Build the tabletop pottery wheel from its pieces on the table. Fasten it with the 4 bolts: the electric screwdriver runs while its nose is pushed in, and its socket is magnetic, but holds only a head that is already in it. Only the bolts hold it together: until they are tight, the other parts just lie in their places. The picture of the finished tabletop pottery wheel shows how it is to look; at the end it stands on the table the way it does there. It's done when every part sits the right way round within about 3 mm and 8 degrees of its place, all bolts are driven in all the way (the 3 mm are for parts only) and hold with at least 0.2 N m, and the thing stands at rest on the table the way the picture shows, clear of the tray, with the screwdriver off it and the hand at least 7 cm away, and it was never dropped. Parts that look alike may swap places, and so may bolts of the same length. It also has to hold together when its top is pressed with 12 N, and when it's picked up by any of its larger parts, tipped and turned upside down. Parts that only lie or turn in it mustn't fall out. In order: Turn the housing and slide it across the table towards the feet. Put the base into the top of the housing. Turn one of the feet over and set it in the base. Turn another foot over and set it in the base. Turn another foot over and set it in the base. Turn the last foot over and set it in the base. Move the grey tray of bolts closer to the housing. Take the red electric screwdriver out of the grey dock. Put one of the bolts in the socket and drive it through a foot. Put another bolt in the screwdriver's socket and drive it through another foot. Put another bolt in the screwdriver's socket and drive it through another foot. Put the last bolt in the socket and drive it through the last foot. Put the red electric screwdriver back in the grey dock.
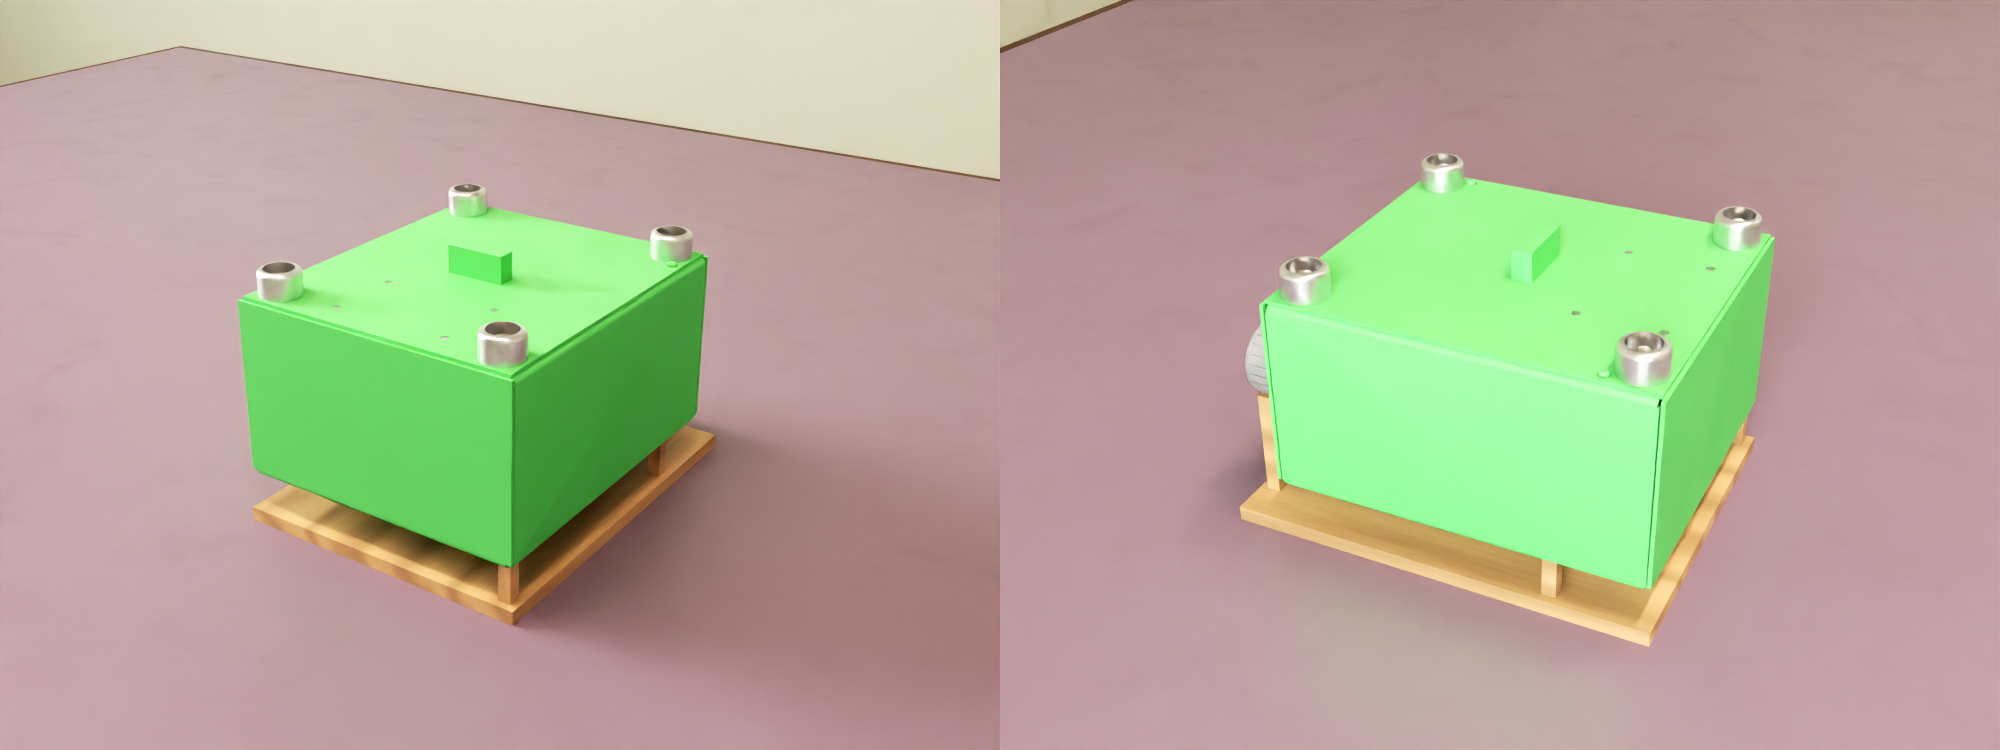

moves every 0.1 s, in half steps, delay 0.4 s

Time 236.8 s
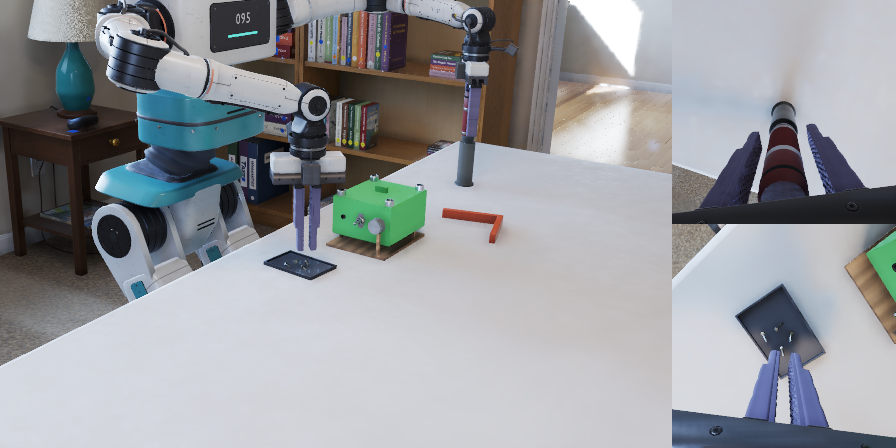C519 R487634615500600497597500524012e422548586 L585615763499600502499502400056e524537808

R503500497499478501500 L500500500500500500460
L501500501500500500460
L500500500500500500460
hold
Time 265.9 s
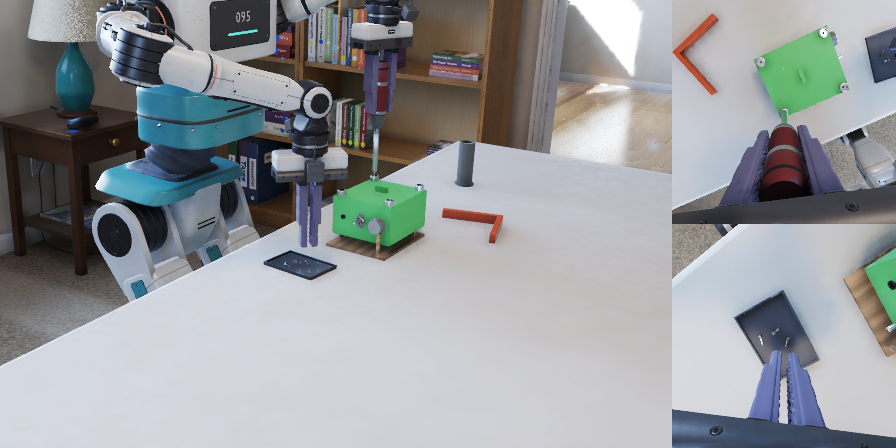C519 R488634618500600499597500523008e424546586 L524586678500600503426502433034e532515753

hold
L499500501
L500502500
hold
L500504500
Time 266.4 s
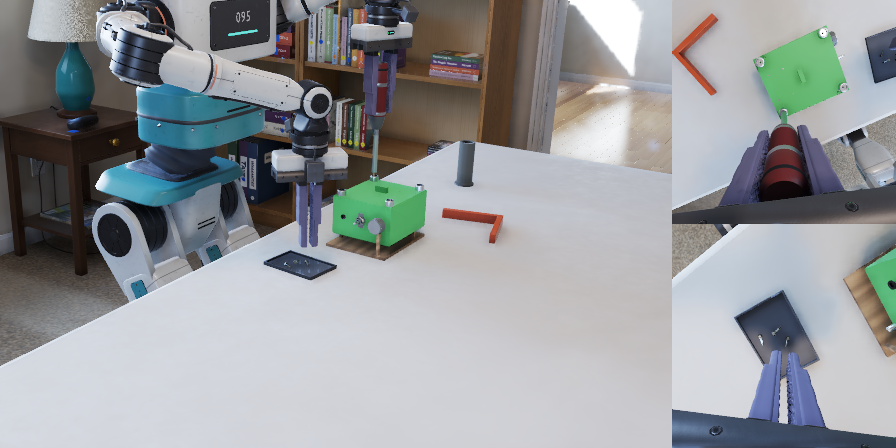C519 R488634618500600499597500523008e424546586 L524587678501600503426502433034e532515753

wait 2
L501506501
L501508501
L501510501
L501510501
L501512501
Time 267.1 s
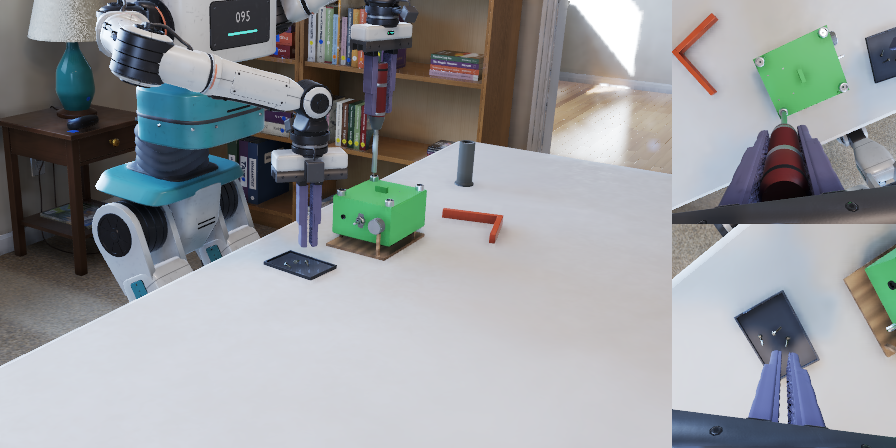C519 R488634618500600499597500523008e424546586 L524587678501600503426502433034e532515753

hold
L500512503
L497514503
hold
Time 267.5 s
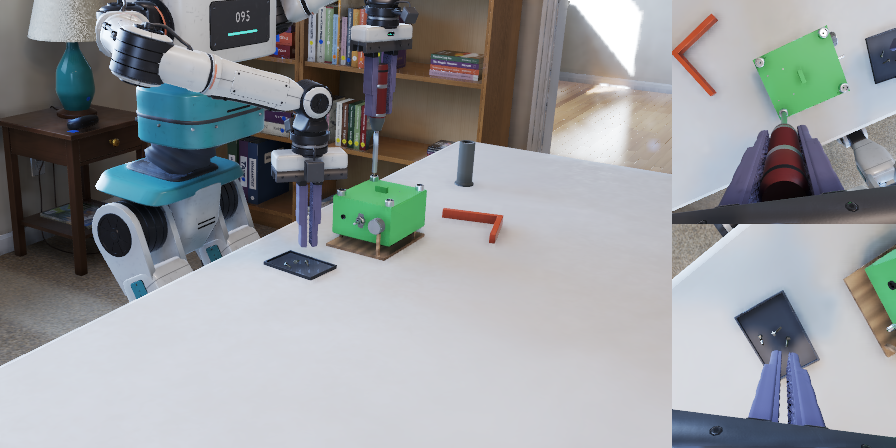C519 R487634618500600499597500523008e424546586 L524588678501600502426502433034e532516754

L501504499
hold
hold
L501504499
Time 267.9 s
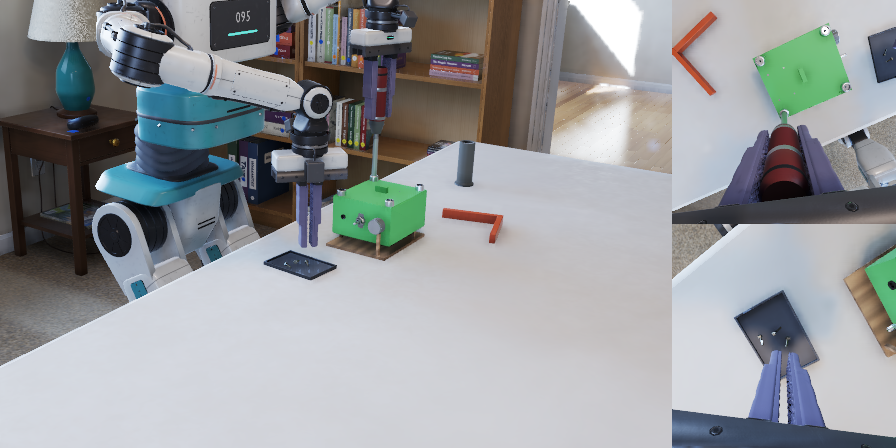C519 R488634618500600499597500523008e424546586 L524589679501600503426503433034e532516753

L503506500
hold
hold
L500504500
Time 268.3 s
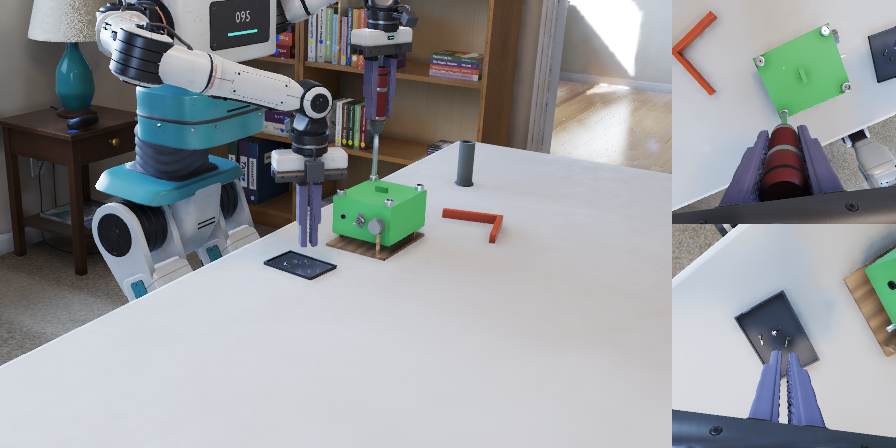C519 R488634618500600499597500523008e424546586 L524589679501600503426502433034e532516753

hold
L499504499
L500504497
hold
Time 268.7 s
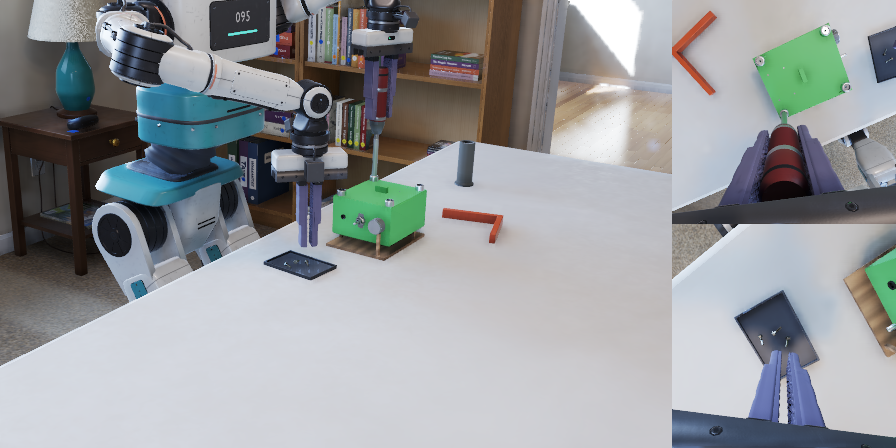C519 R488634618500600499597500523008e424546586 L524589679500600503426502433034e533517753

hold
L501504499
hold
L500504500
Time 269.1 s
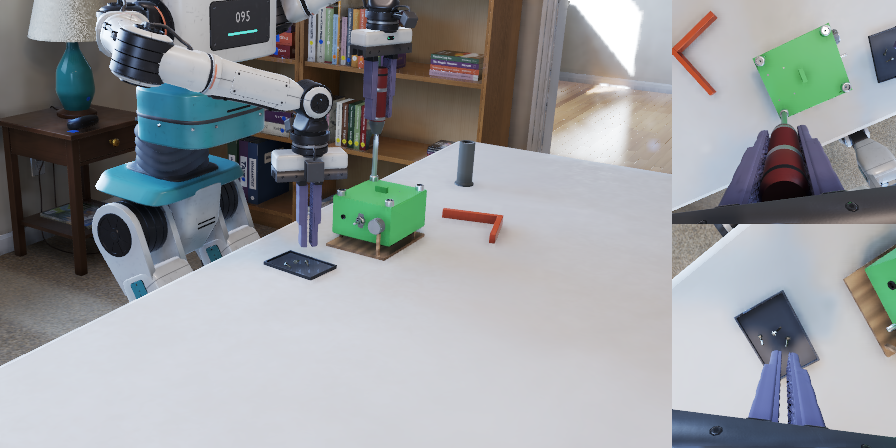C519 R488634618500600499597500523008e424546586 L524589678501600503426503433034e532517753

hold
L500504500
L500506500
hold
hold
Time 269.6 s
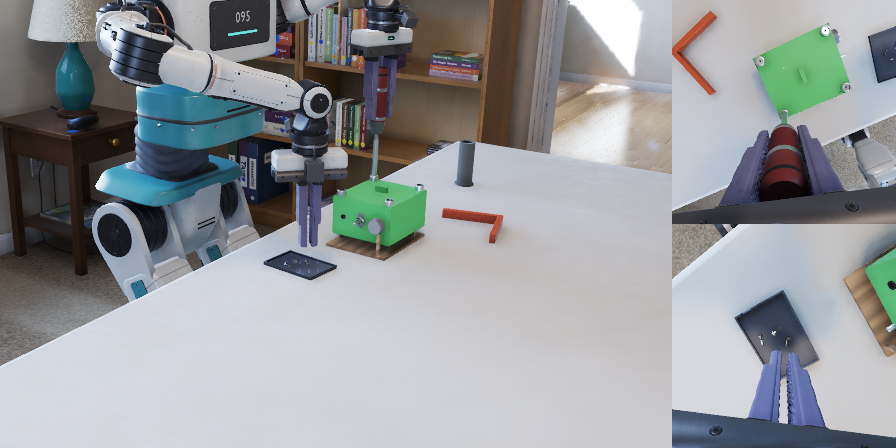C519 R488634618500600499597500523008e424546586 L524589679501600503426503433034e532517753

L501504501
hold
hold
L500506500
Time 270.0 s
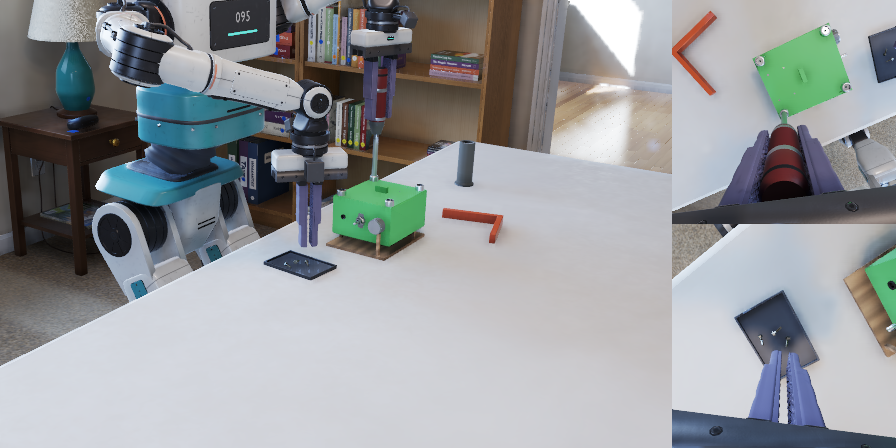C519 R488634618500600499597500523008e424546586 L524590679501600503426503433034e532517753

hold
L500506497
hold
hold
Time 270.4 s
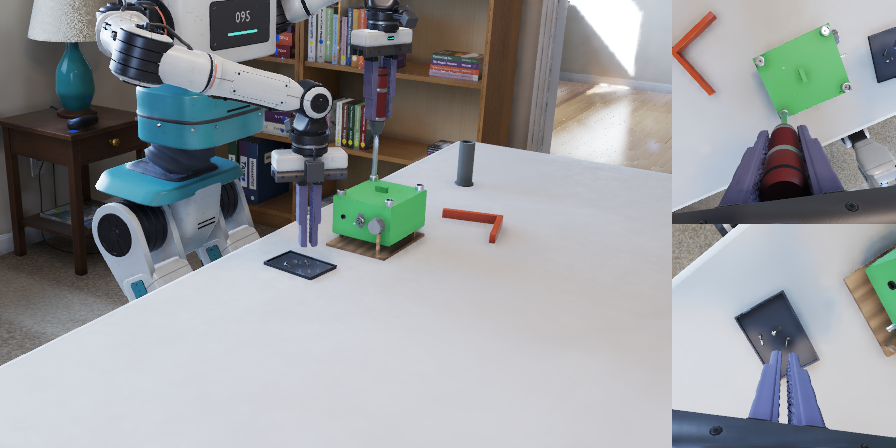C519 R488634618500600499597500523008e424546586 L524590679501600503426502433034e533517753

L500506500
hold
hold
hold
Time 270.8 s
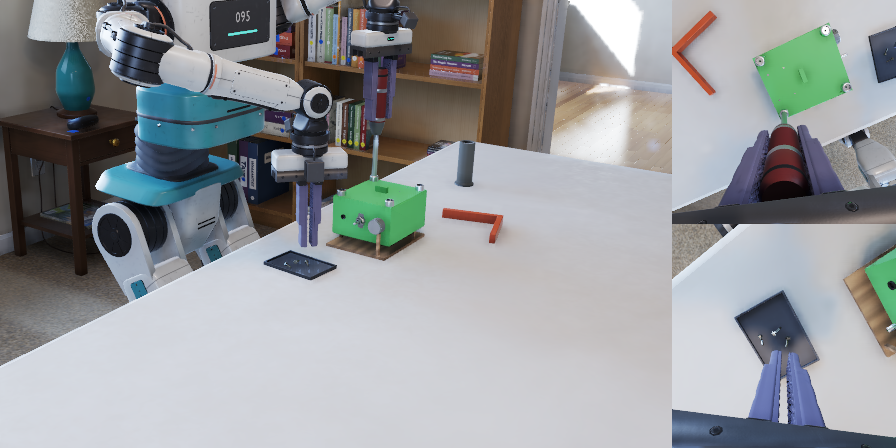C519 R488634618500600499597500523008e424546586 L524590679501600503426503433034e533517753

hold
hold
hold
L501506499
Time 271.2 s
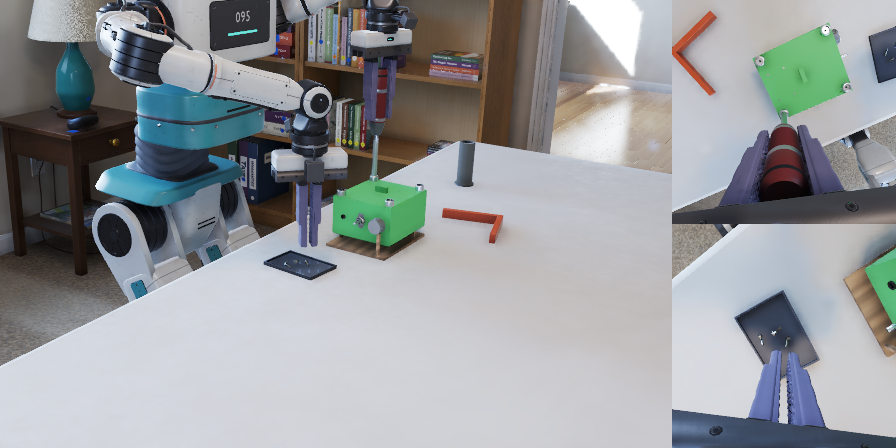C519 R488634618500600499597500523008e424546586 L524590679501600503426503433034e533517753

hold
hold
hold
hold
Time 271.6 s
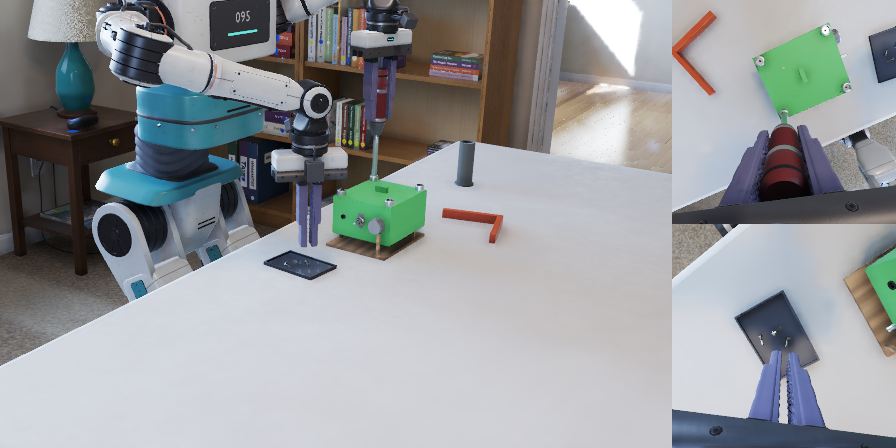C519 R488634618500600499597500523008e424546586 L524590679501600503426503433034e533517753

hold
hold
hold
hold
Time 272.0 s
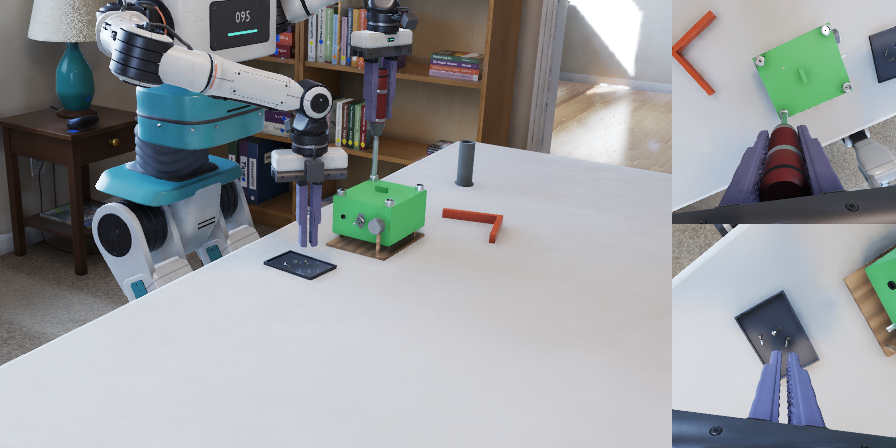C519 R488634618500600499597500523008e424546586 L524590679500600503426502433034e533517753

hold
hold
hold
L500506500
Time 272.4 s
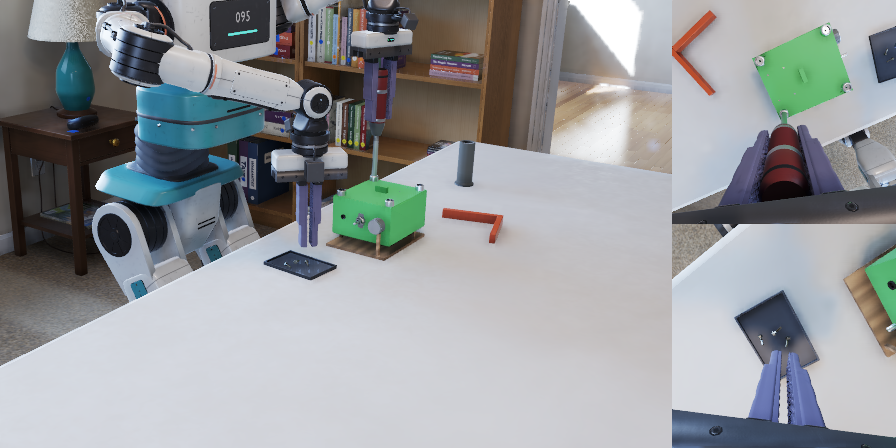C519 R488634618500600499597500523008e424546586 L524590679500600503426502433034e533517753

hold
hold
L501506499
hold
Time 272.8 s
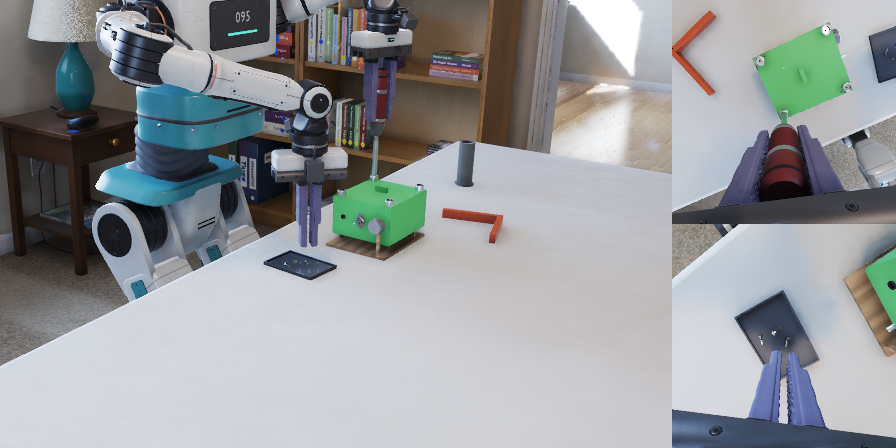C519 R488634618500600499597500523008e424546586 L524590679500600503426502433034e533517753

hold
hold
L501506499
hold
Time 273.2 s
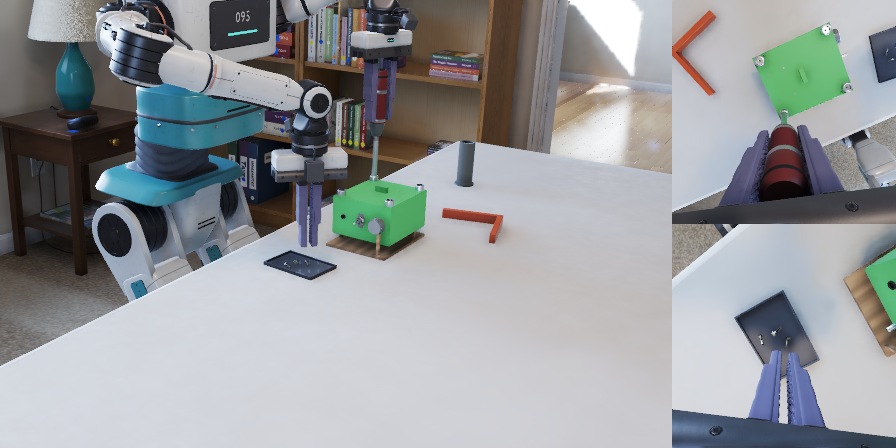C519 R487634618500600499597500523008e424546586 L524590679500600503426502433034e533517753

hold
hold
hold
hold
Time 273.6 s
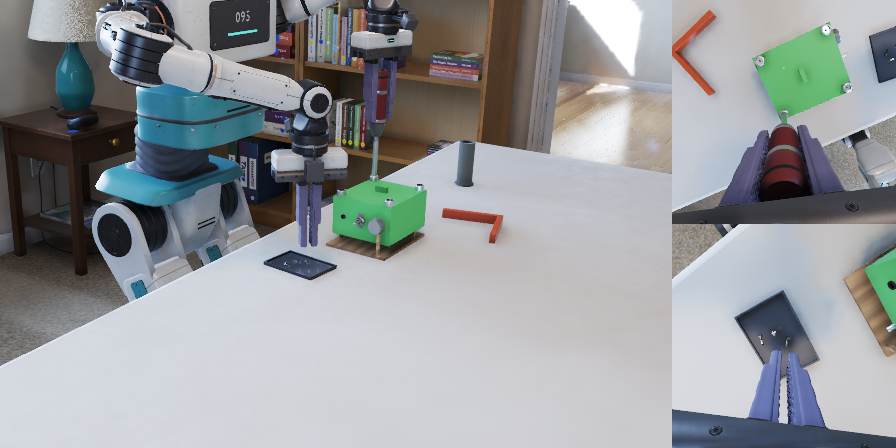C519 R487634618500600499597500523008e424546586 L524591679500600503426502433034e533517753

hold
hold
hold
hold
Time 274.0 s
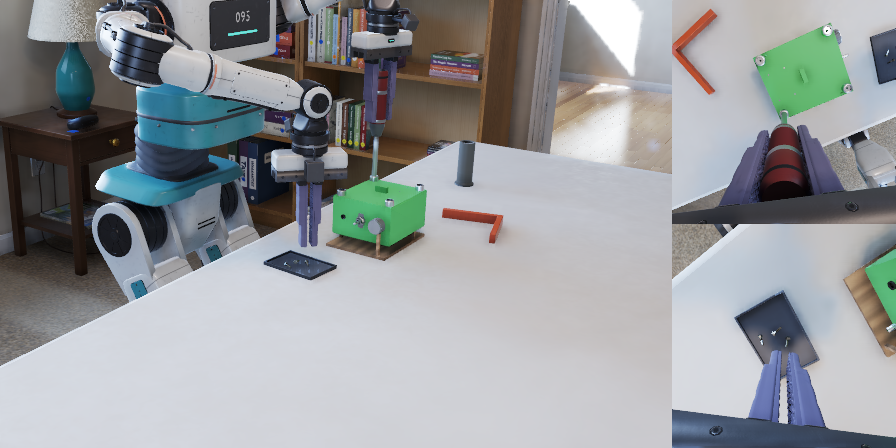C519 R487634618500600499597500523008e424546586 L524591679500600503426502432034e533517753

hold
hold
hold
hold
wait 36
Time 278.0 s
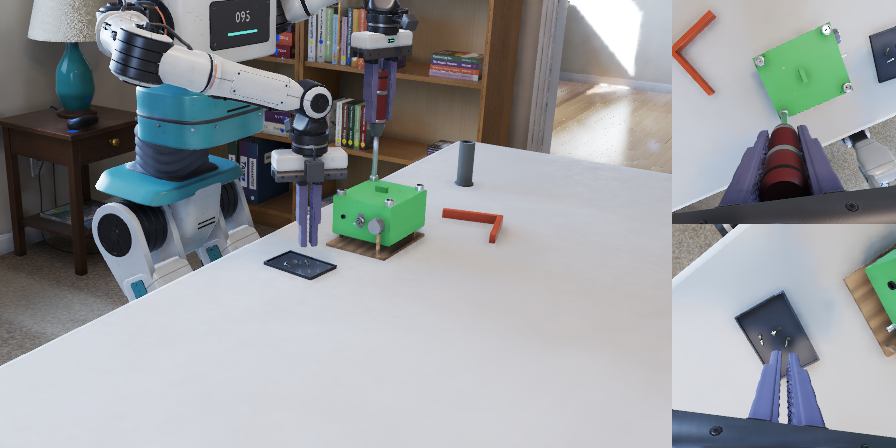C519 R487634618500600499597500523008e424546586 L524591679500600503426502433034e533517753

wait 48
R503506500 L501502499
R501514501 L501498499
R503524503499502501500 L501492499
R503530503 L501484499
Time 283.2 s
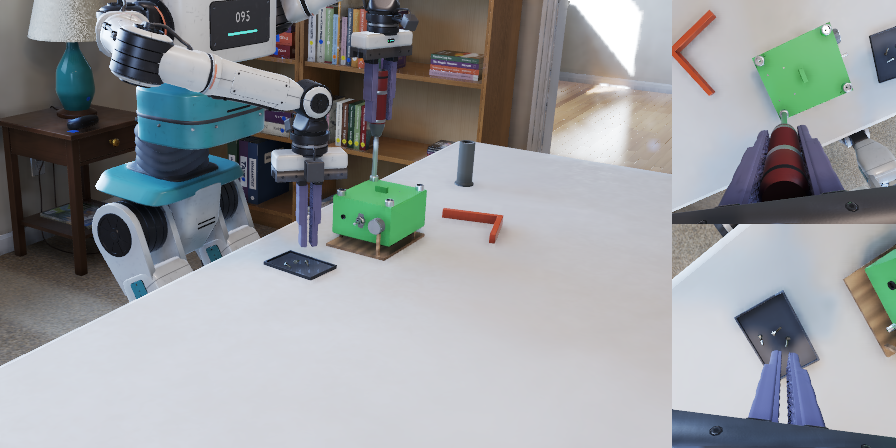C519 R487634618500600499597500523008e424546586 L524591679500600503426502433034e533517753

R500532503499502499500 L500472497
R499528501 L499464499
R499522501 L499472501
R500518503 L501480501
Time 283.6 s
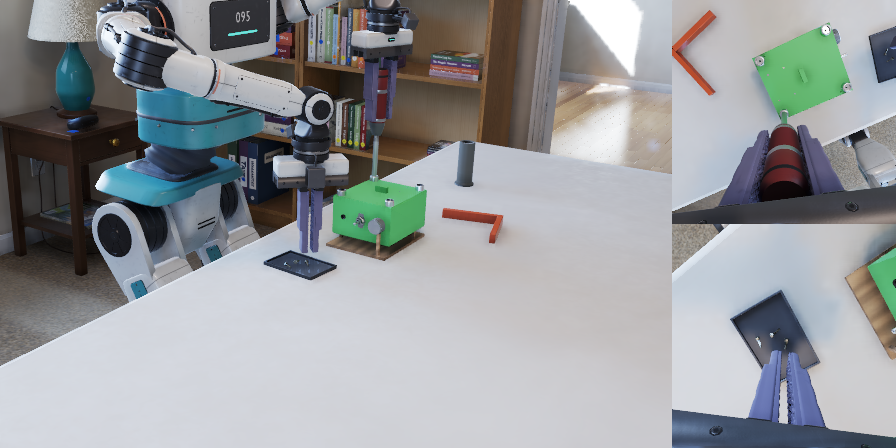C519 R488637618499600498597501522008e425547587 L524590679500600503426502433034e533517753

R501512501 L500484500
R501508499 L497488500
R500506500
R499504501
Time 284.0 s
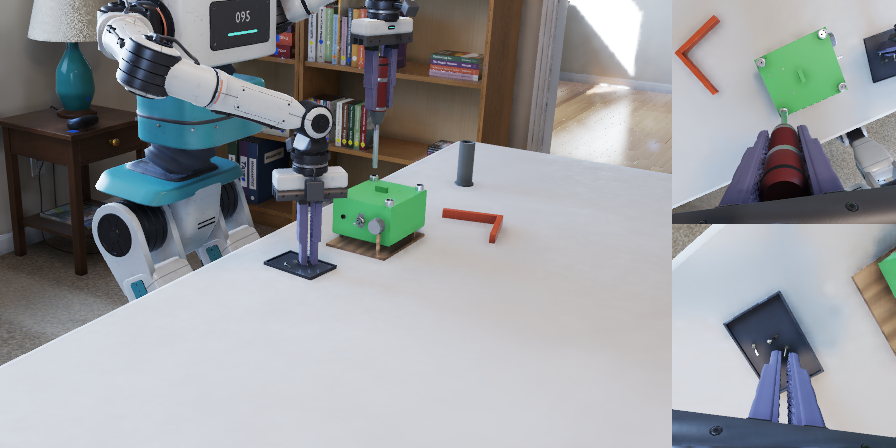C519 R488643619500600498598500522008e426550587 L524584678501600503426502433034e532515753

R499502501
R499502501500502500492
hold
hold
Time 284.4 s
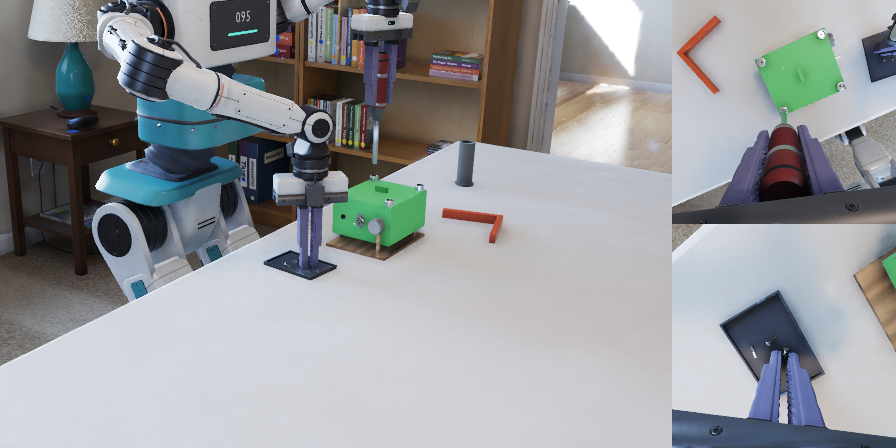C519 R488645619500600497598500522008e426551588 L524582678500600503426502433034e531514753

hold
hold
hold
hold
hold
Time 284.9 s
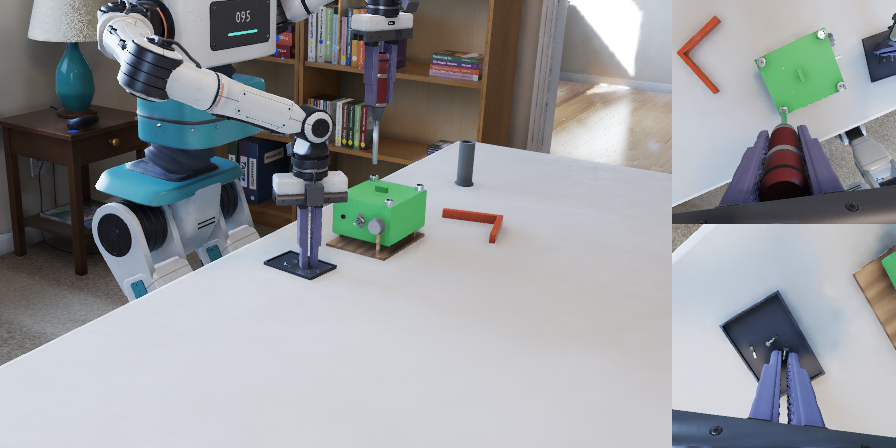C519 R488645619500600497598500521002e426551588 L524582678500600503426502433034e531514753

hold
hold
hold
hold
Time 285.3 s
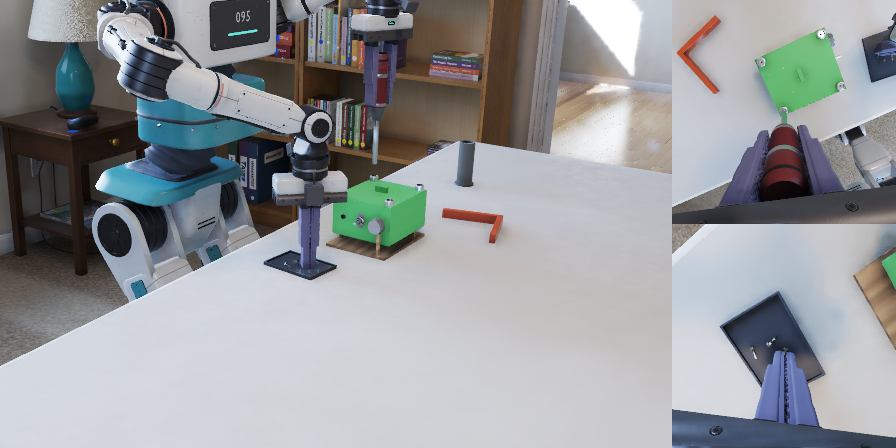C519 R488645619500600497598500521001e426551588 L524582678500600503426502433034e531514753

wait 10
R500500500 L497496497
R500492500 L495490489
R500482500 L491484476
R500468503501500499500 L484476460
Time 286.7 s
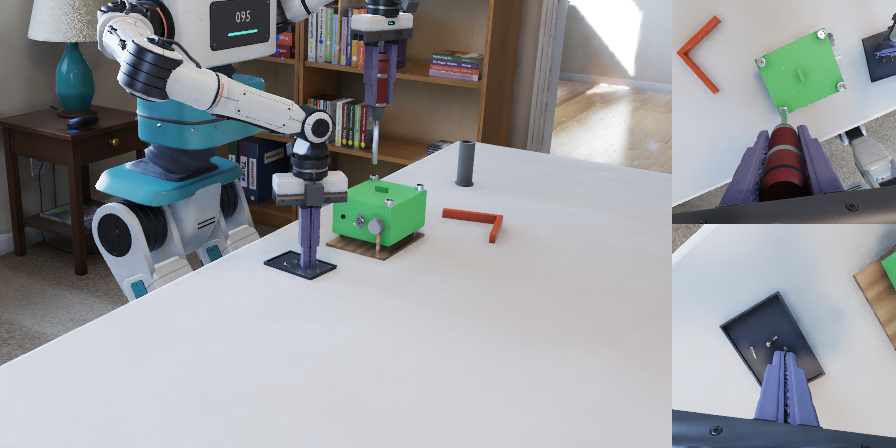C519 R488645619500600498598500521002e426551588 L524582678500600503426502433034e531514753

R503456506506504494500 L480470450e476482451
R507446513514512489500e466480488 L474466447
R512444522522522482500 L474468450
R519446534532530475500 L481478463
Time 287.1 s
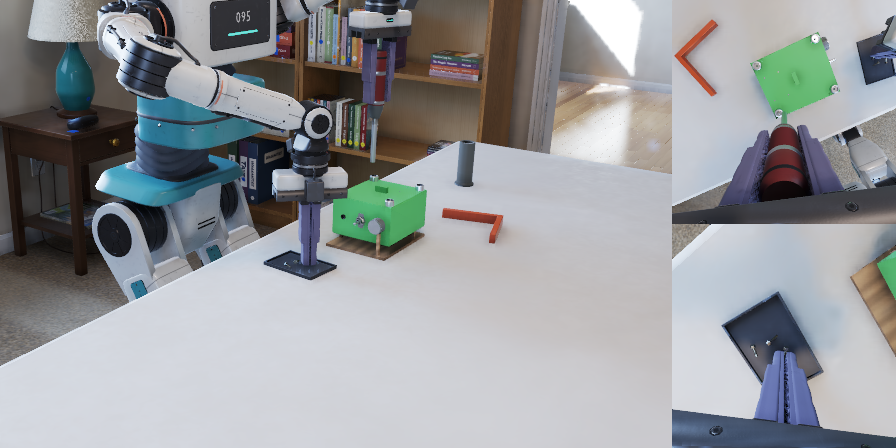C519 R488642619500600498598500521002e426551587 L522580675500600503426502433034e531513750

R519450543540536473500 L489488477
R519450546546538470500
R520450547550538472500
R522446546554536473500 L500498500
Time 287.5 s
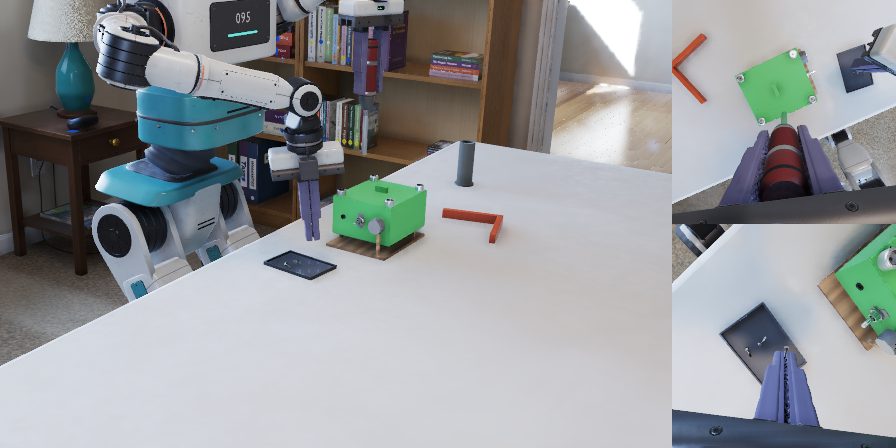C519 R490631623512599509599487508002e419547585 L517573663500600503426502433034e525510739

R523448544557532476500
R522454546560530479500
R520462553561526480500
R521470554561522480500
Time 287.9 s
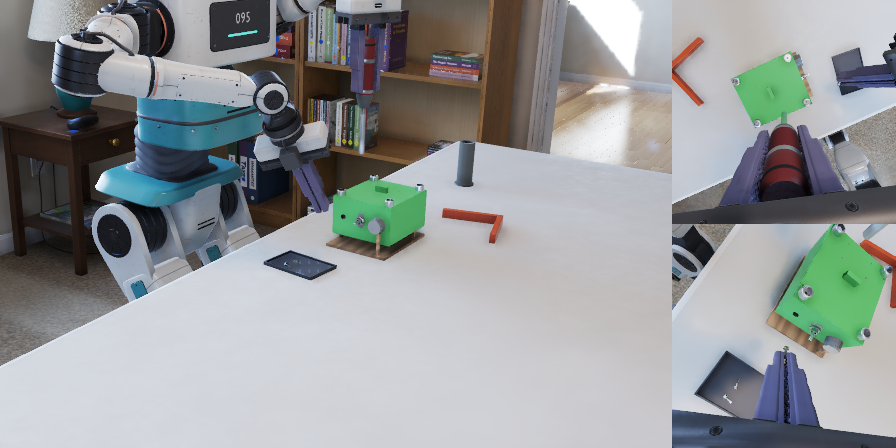C519 R494619633539585536591470471002e402550583 L516573662500600503426502433034e524509736

R521480551561520483500
R520490547557516487500
R523496544550512488500
R524498540538508491500
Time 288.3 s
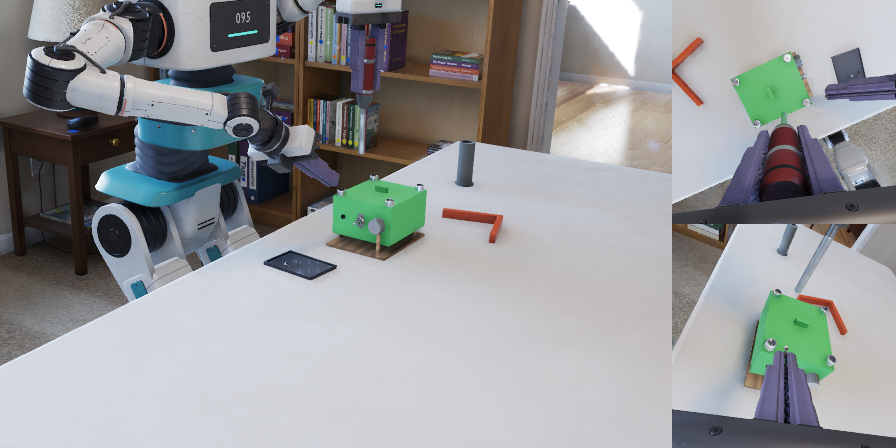C519 R500609646563551559575480437002e389558584 L516573661500600503426502433034e524509736

R525502537526504495500
R525506532511502497500
R523508525
R517508517500500500500
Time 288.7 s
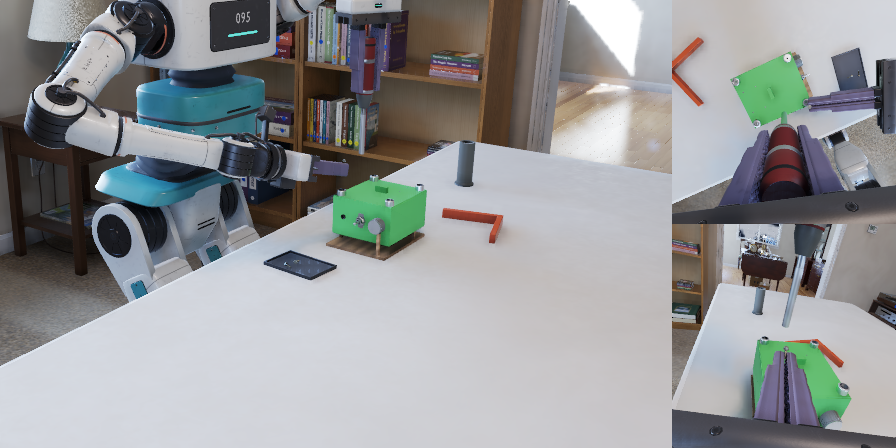C519 R504608654571524566568498427002e388571587 L516573661500600503426502433034e524509736

R510504510e514502498
hold
hold
R500500500
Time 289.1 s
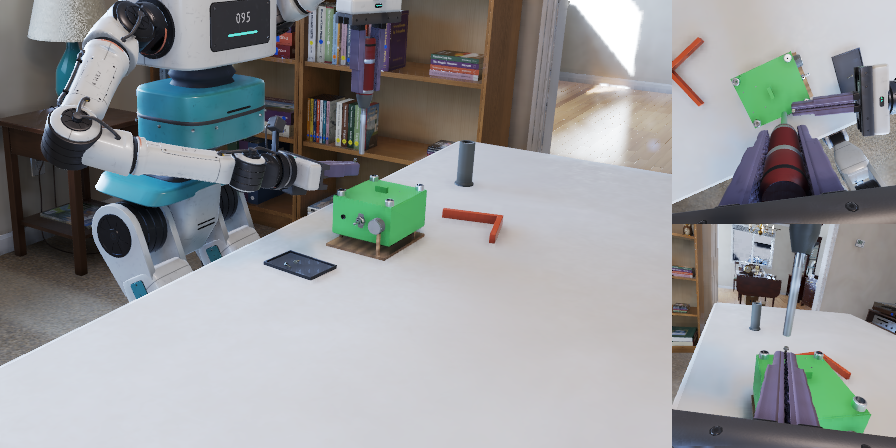C519 R510609660573517567567503426002e393581591 L516573661500600503426502433034e524509736

hold
hold
hold
hold
hold
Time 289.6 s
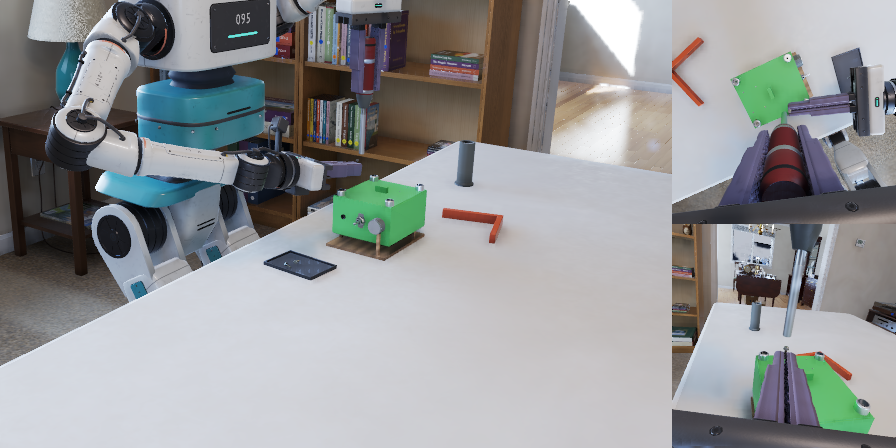C519 R511609661573517567567503426002e394581591 L516573661500600503426502433034e524510736

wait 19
L497498500
L494500497
L493500493
L495500491
L494500494
L494502494
L497504497
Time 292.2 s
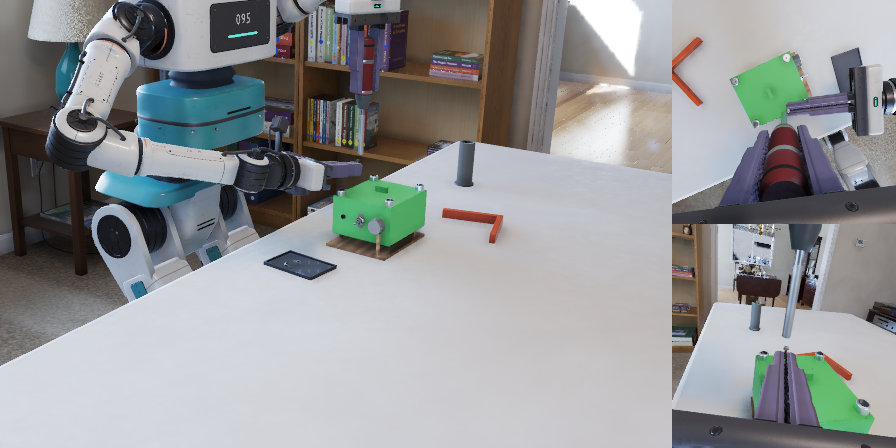C519 R511609661573517567567503426002e394581591 L515573661500600503426502433034e523510735

L499504499
L500502500
L500500500
L500500500
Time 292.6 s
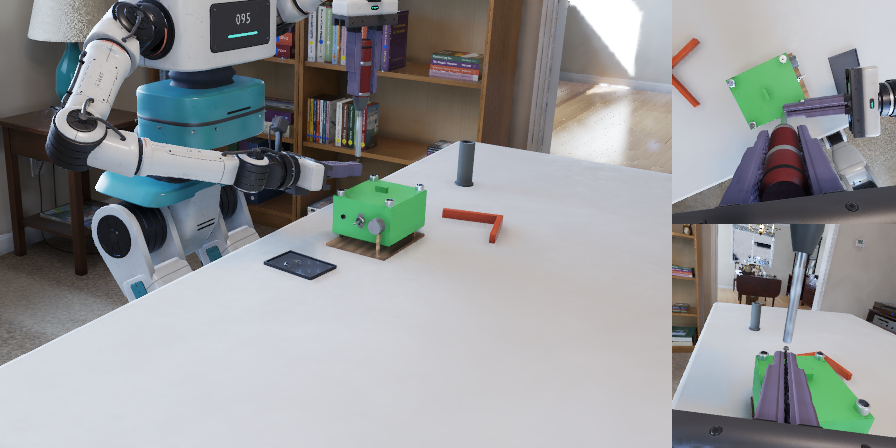C519 R511609661573517567567503426002e394581591 L514574659500600503426502433034e523510734

hold
L499500501
L499500501
L500502500
